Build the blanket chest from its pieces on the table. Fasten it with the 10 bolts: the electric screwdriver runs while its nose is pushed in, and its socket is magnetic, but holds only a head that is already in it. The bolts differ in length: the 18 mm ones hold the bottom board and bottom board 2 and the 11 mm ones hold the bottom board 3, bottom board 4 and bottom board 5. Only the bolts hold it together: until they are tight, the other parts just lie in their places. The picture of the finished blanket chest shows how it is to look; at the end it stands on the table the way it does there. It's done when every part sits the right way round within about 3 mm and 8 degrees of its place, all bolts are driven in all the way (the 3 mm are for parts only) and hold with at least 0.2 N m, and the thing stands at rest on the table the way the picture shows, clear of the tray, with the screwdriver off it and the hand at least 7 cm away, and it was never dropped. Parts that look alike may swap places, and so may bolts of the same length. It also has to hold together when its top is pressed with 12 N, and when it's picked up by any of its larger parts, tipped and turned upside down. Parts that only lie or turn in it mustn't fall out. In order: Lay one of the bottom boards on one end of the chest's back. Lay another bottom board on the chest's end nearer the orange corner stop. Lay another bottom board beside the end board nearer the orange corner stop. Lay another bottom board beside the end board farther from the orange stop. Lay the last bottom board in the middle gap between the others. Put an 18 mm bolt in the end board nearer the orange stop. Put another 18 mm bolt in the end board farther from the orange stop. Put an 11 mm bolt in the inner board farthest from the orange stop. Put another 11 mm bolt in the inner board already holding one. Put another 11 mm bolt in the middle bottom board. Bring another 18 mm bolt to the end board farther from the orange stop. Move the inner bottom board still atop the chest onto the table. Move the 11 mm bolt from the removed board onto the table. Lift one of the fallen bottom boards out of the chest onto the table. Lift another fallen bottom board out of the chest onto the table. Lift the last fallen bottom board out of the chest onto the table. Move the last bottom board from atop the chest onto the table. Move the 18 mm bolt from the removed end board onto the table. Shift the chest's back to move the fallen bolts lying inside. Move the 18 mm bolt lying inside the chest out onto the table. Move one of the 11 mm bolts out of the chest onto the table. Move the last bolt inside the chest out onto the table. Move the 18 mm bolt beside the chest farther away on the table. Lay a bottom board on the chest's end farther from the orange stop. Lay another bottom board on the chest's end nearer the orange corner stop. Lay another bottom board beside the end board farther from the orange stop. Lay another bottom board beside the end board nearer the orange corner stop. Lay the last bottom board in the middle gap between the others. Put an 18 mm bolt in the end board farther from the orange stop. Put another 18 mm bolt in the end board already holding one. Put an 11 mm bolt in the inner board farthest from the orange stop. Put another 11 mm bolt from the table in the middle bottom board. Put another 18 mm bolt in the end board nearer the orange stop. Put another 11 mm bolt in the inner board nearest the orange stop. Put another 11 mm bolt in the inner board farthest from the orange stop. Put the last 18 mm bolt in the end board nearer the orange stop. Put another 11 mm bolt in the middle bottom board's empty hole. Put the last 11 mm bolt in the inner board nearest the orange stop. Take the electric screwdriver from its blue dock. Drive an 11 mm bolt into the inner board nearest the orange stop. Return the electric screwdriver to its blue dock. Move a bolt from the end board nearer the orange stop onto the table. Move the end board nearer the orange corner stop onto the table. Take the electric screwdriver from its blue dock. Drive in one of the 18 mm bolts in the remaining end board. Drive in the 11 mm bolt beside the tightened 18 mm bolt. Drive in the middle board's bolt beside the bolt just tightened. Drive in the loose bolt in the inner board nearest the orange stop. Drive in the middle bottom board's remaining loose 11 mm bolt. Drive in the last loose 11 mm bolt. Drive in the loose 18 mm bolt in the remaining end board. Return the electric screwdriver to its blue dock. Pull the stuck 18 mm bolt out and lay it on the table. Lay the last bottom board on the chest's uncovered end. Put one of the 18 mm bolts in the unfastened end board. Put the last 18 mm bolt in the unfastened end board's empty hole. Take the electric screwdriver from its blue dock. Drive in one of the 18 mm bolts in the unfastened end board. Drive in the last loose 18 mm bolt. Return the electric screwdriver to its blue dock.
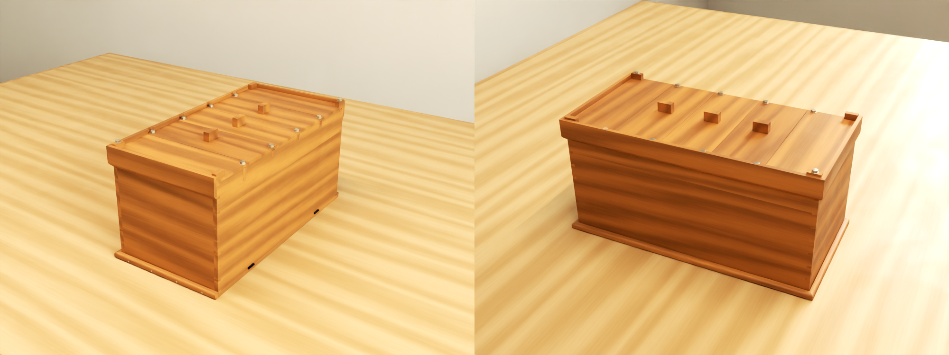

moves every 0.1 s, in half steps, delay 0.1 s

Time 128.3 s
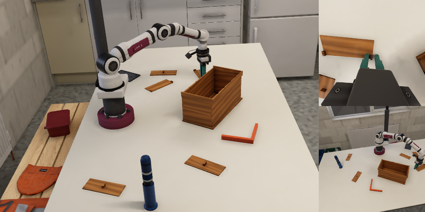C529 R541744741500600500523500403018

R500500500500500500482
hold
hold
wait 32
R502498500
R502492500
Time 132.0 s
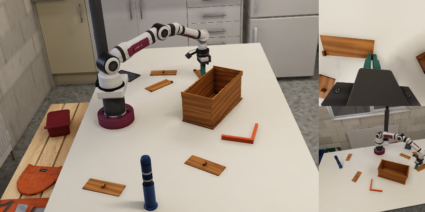C529 R541744741500600500523500403005

R502478498500506500500
R502460494500514500500
R501444488500524500500
R503432484500538500500
R505424480500550500500
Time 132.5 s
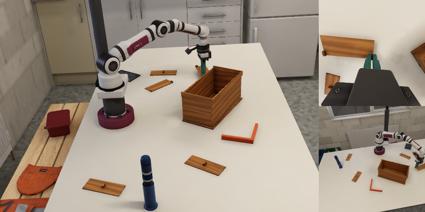C529 R541736740500600501514501401005

R503420474498556502500
R502420470498558502500
R502426468500560500500
R504432464500560500500
R506436462498560502500
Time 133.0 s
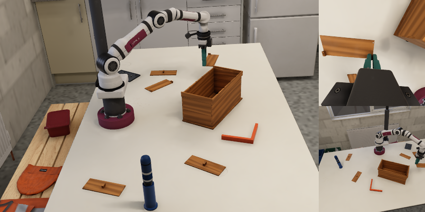C529 R542716733500600501465501406005

R508440462498560502500
R510446461500560500500
R510452459500560500500
R510460457498560500500
R510466457498558500500
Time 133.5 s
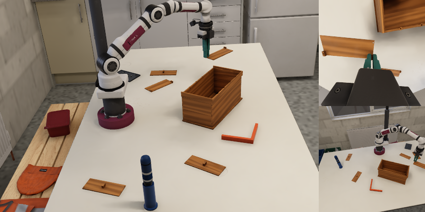C529 R545701724500600501421501438005

R510472457500558500500
R508478460500560500500
R506488460500560500500
R506496464500560500500
R508504466500560500500
